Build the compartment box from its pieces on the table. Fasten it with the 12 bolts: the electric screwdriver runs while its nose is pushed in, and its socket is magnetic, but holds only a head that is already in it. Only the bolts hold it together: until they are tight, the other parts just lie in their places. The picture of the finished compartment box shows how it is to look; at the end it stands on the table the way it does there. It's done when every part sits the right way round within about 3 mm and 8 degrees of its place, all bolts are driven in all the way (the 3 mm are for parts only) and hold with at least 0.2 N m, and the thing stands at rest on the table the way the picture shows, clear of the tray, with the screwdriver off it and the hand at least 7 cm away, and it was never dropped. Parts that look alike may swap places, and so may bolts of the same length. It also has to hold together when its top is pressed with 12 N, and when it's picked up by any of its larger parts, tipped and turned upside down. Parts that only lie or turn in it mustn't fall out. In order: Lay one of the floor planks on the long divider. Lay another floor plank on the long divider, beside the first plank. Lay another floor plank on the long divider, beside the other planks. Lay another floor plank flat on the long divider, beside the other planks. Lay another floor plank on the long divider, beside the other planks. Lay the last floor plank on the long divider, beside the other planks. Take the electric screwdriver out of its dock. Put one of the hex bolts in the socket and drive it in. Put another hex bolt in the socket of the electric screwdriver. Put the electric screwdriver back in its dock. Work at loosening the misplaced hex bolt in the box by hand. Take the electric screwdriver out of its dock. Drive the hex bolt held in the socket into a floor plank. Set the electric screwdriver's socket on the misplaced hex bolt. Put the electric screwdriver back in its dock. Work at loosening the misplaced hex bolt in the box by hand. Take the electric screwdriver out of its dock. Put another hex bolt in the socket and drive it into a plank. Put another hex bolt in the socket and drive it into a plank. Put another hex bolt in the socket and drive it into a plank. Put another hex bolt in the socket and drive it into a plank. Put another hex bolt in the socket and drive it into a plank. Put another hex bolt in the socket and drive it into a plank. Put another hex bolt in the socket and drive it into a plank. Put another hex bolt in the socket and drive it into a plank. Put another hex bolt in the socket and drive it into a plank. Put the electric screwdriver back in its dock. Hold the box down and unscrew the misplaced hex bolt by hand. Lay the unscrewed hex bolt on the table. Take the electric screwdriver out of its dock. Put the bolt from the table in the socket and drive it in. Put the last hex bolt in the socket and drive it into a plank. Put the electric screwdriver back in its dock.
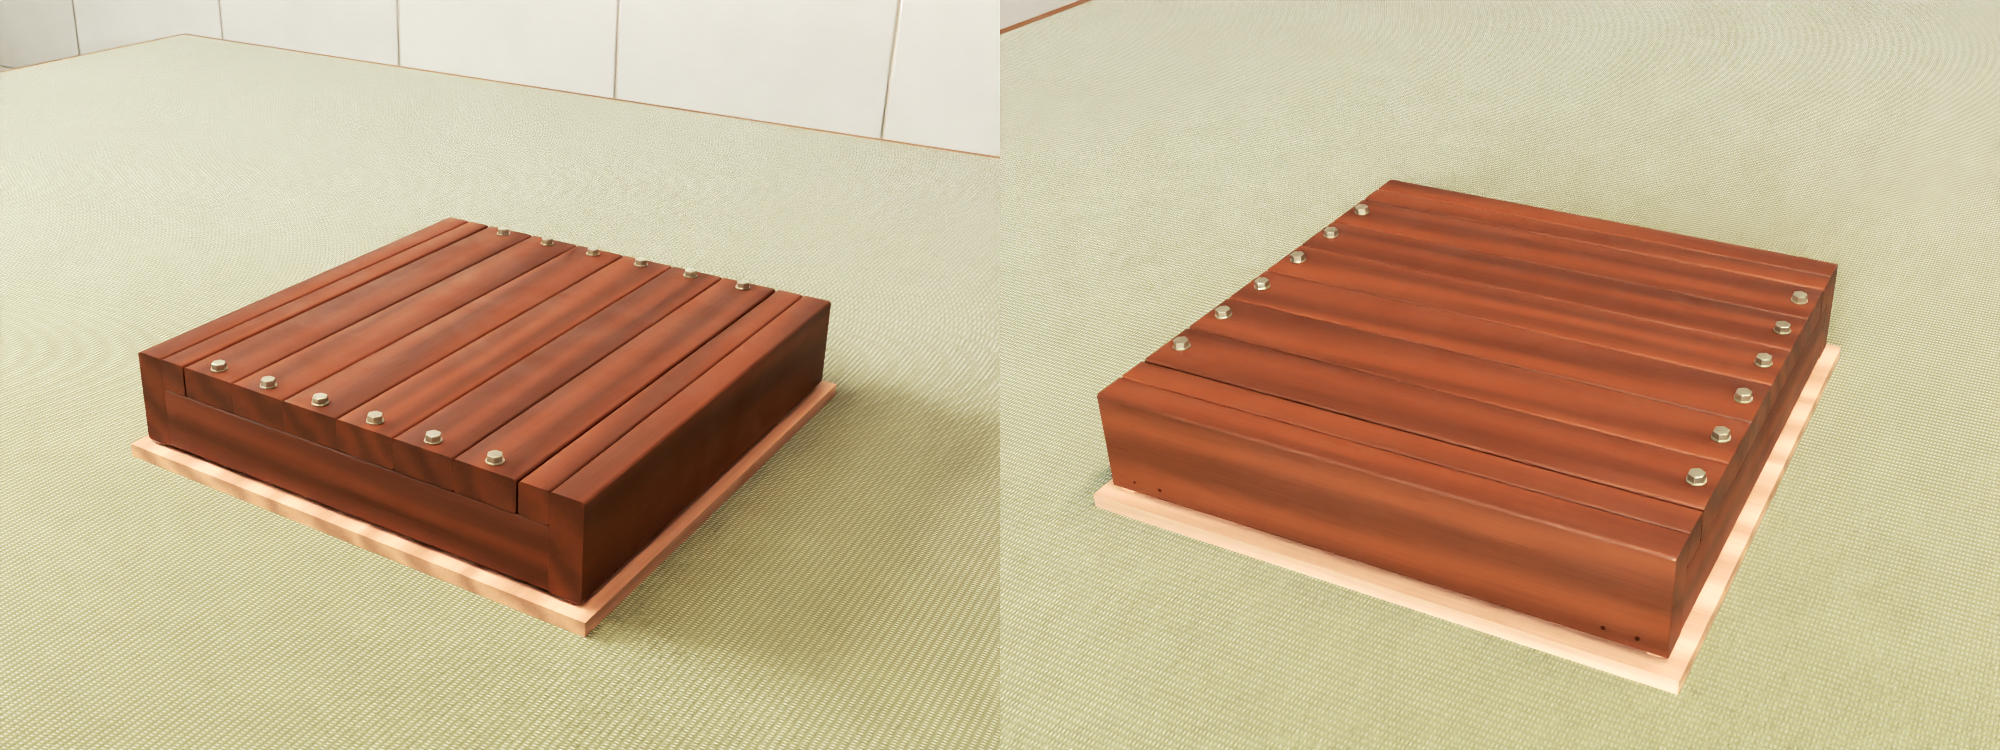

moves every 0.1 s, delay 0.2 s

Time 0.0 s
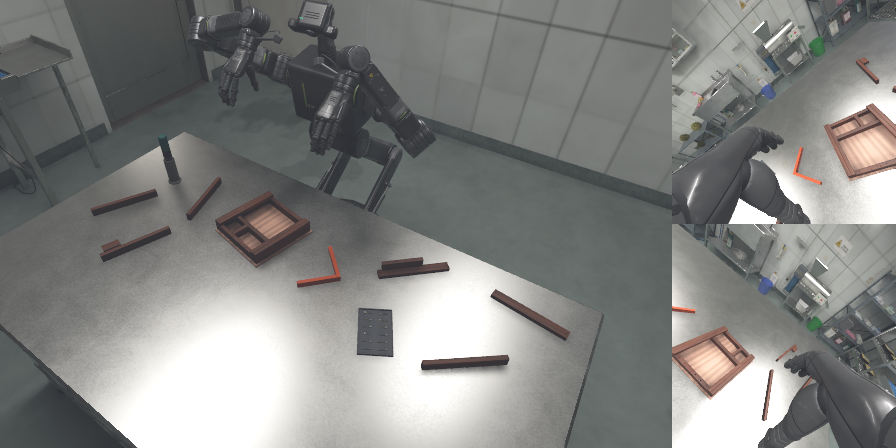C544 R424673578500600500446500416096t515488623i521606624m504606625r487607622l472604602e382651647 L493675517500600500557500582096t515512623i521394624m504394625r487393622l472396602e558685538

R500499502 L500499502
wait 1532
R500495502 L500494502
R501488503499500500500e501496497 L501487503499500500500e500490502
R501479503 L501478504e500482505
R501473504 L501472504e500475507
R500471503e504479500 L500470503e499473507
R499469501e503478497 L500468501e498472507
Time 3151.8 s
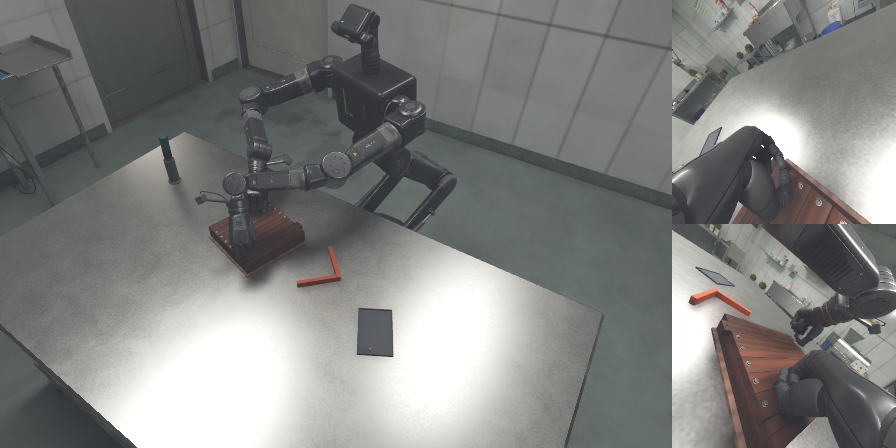C544 R433760532500593464495464407000t534568598i521543563m505540564r490538559l478537555e418716648 L428755480499600500478500598000t517462606i519446608m507455563r489457556l478459551e497710529

hold
hold
Rt499488510
L500500501
L500499501
Lt501494497
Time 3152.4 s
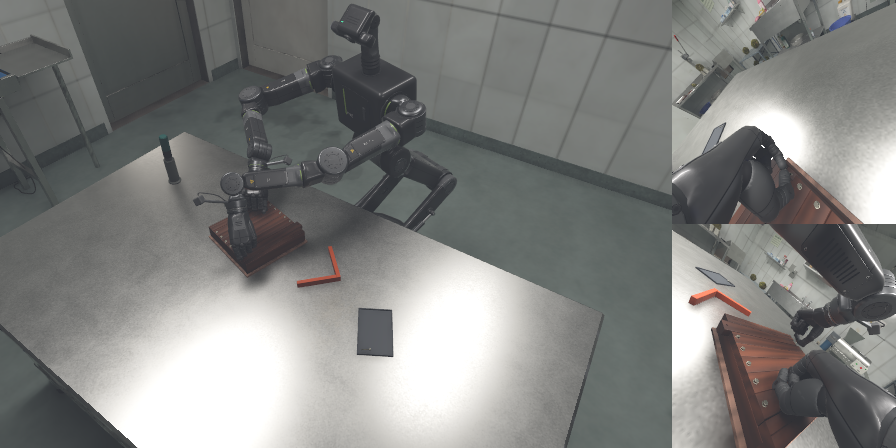C544 R433760532500593464495464407000t534568598i521543563m505540564r490538559l478537555e418716648 L428755480500600499475501597000t518462606i519446608m507455563r489457556l478459551e495708531

L500498501
L500497501
L500499500500500500500
hold
hold
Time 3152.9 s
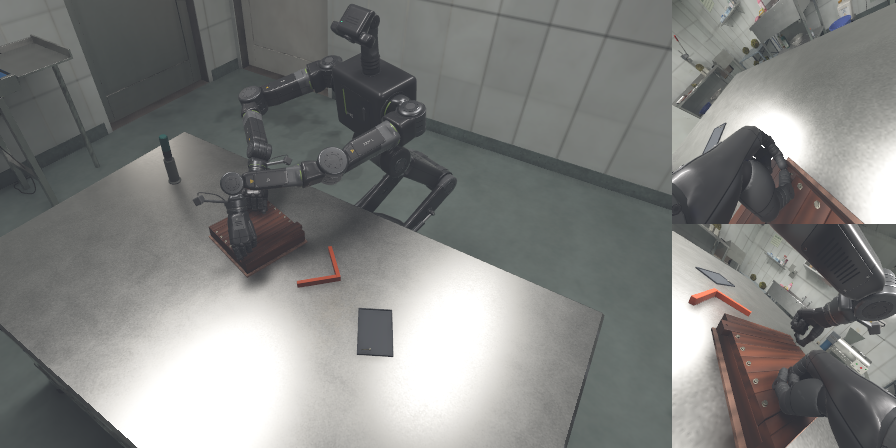C544 R433760532500593464495464407000t534568598i521543563m505540564r490538559l478537555e418716648 L428755480500600500475500597000t518462606i519446608m507455563r489457556l478459551e495708531

Rt498489509
hold
hold
hold
Lt500495498i501506497
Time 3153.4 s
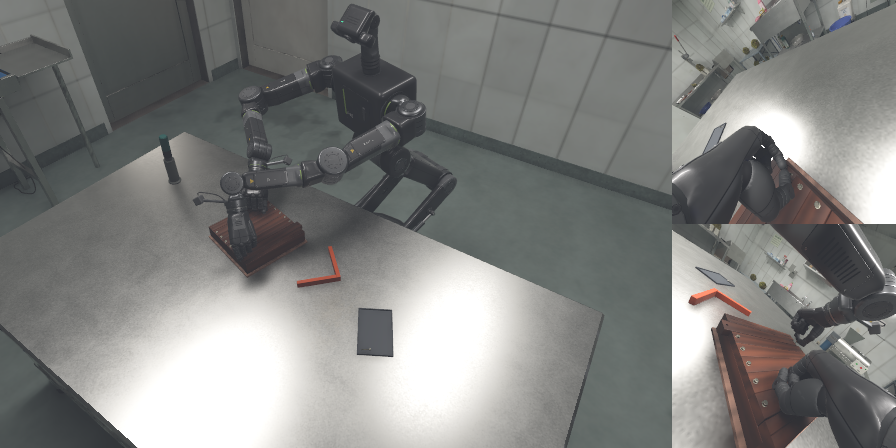C544 R433760532500593464495464407000t534568598i521543563m505540564r490538559l478537555e418716648 L427755480500600499475501597000t518462606i519446608m507455563r489457556l478459551e495708531

L500498500500503500500t500498499i500502499
L500496500500507500500t500501500i500499500
L501495500500513500500t500502500i500498500
L501496500500520500500t500508502i499491501m500501505r500502504l500500503
L501497499500528500500t500506500i499492500m500502507r500501503l500501503
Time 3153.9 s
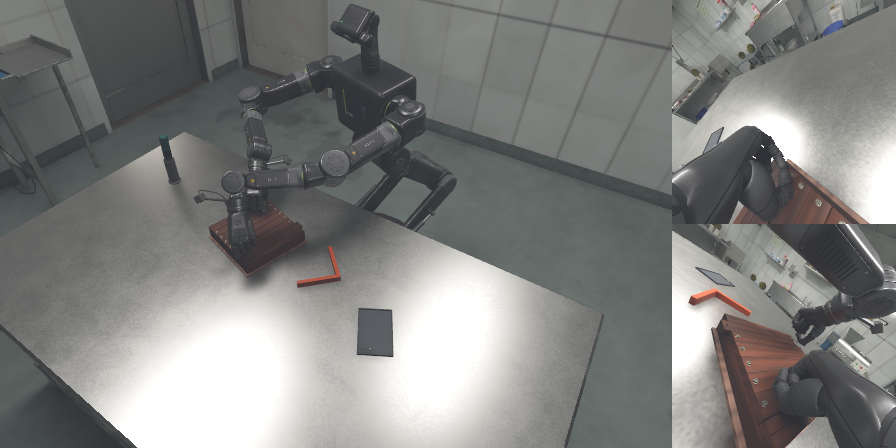C544 R433760532500593464495464407000t534568598i521543563m505540564r490538559l478537555e418716648 L427754480500600499481501598000t518462606i519446608m507455563r489457556l478459551e497709529

L500498499501533500500m500502507r500502506l501502506
L500499499501535500500m500500506r500501504l500501503
L500499500500535500500m500499504r500500504l500500503
L500500500500535500500m500499503r500500502l500500502e527504481
L500499500501535500500r500500502
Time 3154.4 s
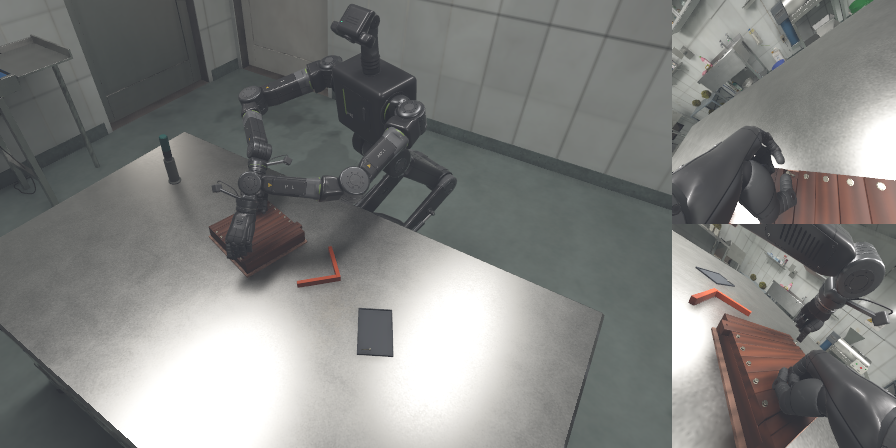C544 R433760532500593464495464407000t534568598i521543563m505540564r490538559l478537555e418716648 L427753480500600500528500596006t517468606i518438608m507458571r490459562l478460556e511716517

L500499499501535500500r500500502
L500499499501535500500r500500502l501500501
L500500499500535501500
L500499500500535501500r500501501
L500499500501535500500l500501501
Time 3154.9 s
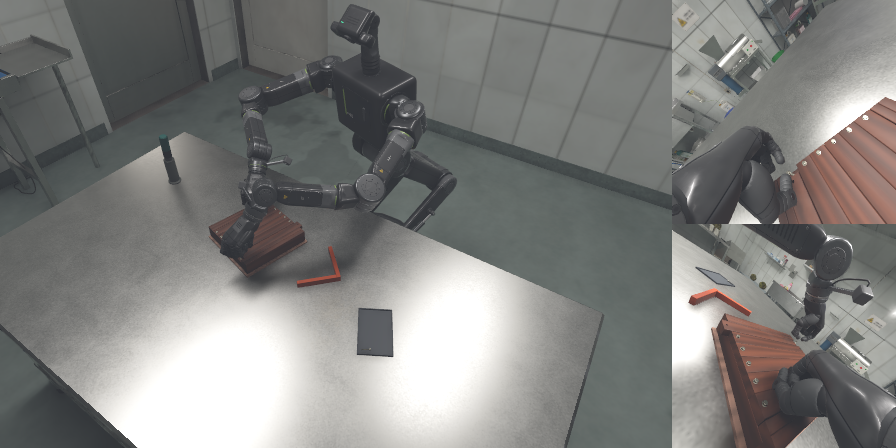C544 R433760532500593464495464407000t534568598i521543563m505540564r490538559l478537555e418716648 L426753479501600499583500556007t517468606i518437608m507457574r490459566l479460559e522717510

L499499500501535500500
L499499500500533500500
L500500499500529500500
L500499500500523500500
L500500500500516500500
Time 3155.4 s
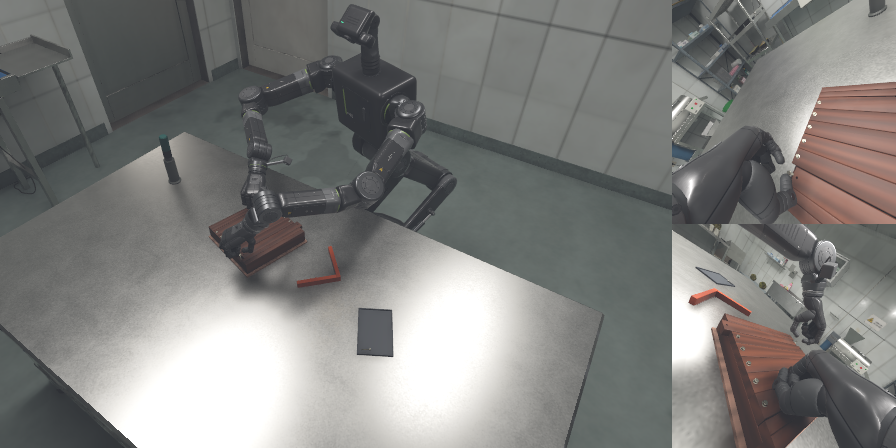C544 R433760532500593464496464407000t534568598i521543563m505540564r490538559l478537555e418716648 L426753479500600500600500499007t517468606i518437608m507457574r490460566l479461560e520715510

L500499500499508500500
hold
L501499500500500500500
L500500500
L500500500
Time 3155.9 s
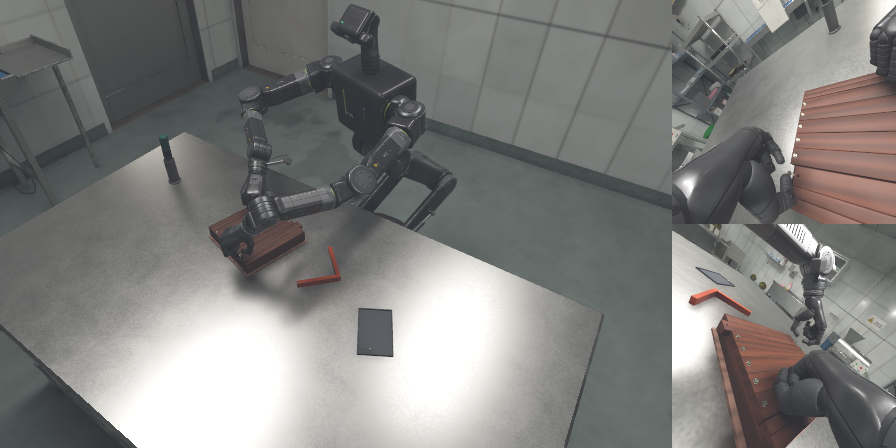C544 R433760532500593464496464407000t534568598i521543563m505540564r490538559l478537555e418716648 L426753480500600499598500479007t517468606i518437608m507457574r490460566l479461560e514711513

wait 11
Rt497488509
hold
hold
hold
hold
hold
hold
Rt498489510
hold
hold
Rt498489509
hold
hold
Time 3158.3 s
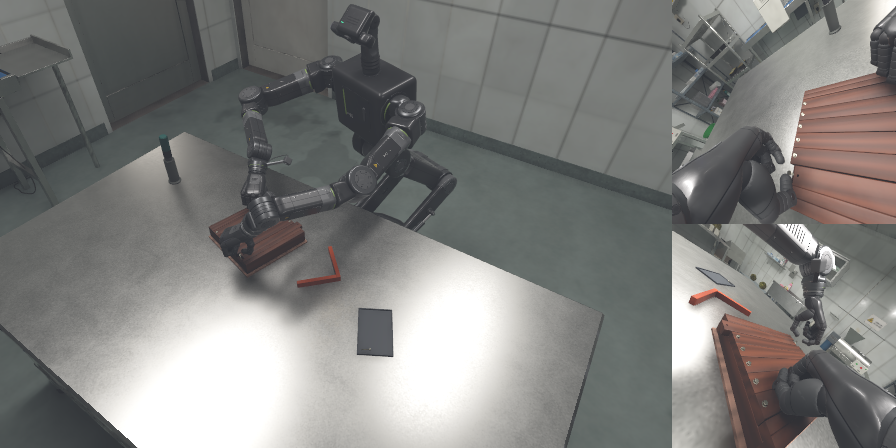C544 R434760532500593464496464407000t534568598i521543563m505540564r490538559l478537555e418716648 L426753479500600500598500480007t517468606i518437608m507457574r490460566l479461560e514711513

hold
hold
hold
hold
hold
hold
hold
hold
hold
hold
hold
hold
hold
hold
hold
hold
hold
hold
hold
hold
Rt499489509
hold
hold
hold
hold
hold
Rt498489509
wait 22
Rt498490509
L500501500500503500500t500498500
L499502499500507500500t500497499i500503499m500500499r500500499l500500499
L498503499500510500500t501495498i501505498m500500497r500500497l501500497
L498504500500510500500t501494497i501507497m500500497
Rt498489509 L499505501500507500500t501495498m500500497r500500497l501499497
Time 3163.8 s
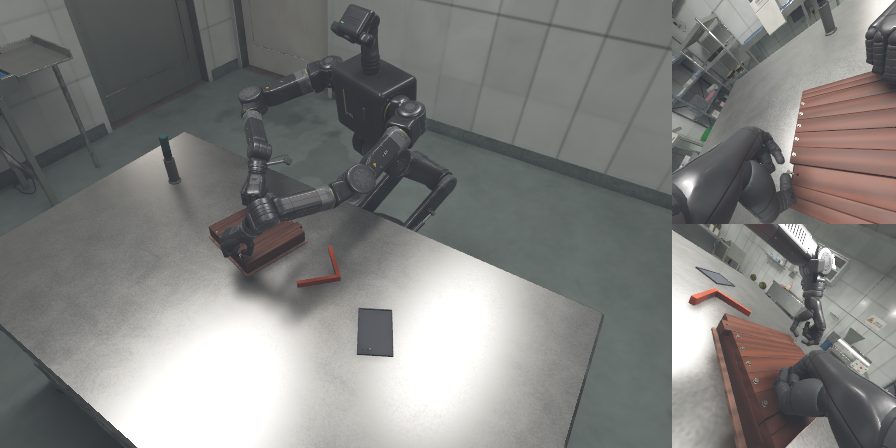C544 R433760532500593464496464407000t534568598i521543563m505540564r490538559l478537555e418716648 L426753479500600500597500475005t517467606i518438608m507457574r490460566l479461560e512710514

L500504501t500496499m500500497r500500497l501500497
Li500502500m500500497r500500497l500500498
L501501499t500498500i500502500m500500497r500500497l500500498
Lt499505503i499496503m499500506r500499504l500500504
Ll500500504
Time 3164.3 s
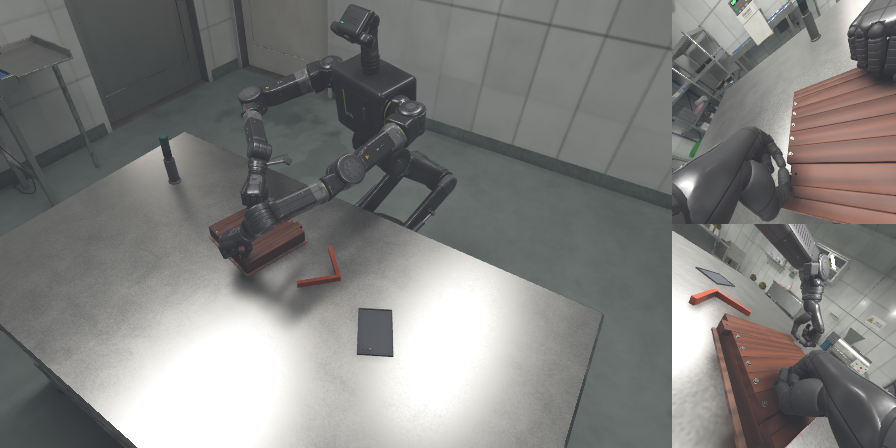C544 R433760532500593464496464407000t534568598i521543563m505540564r490538559l478537555e418716648 L425755479500600500594500466000t518460604i519445605m507457568r490460561l479461555e506705518

L500500500
Lt500503502r500500502l500500502
Lt500503502
hold
hold
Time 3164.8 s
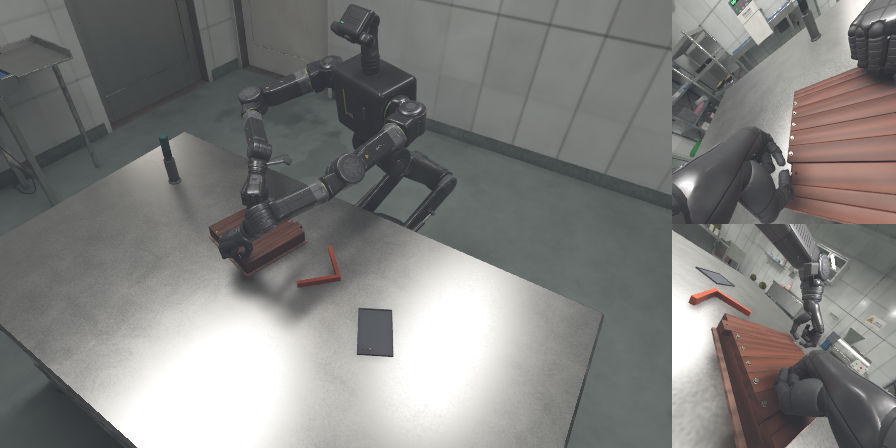C544 R433760532500593464496464407000t534568598i521543563m505540564r490538559l478537555e418716648 L425755479500600500594500466000t518463605i518441608m506457574r490459565l479461559e506704518

Lt500500499
Lt500499499
hold
L500500501
hold
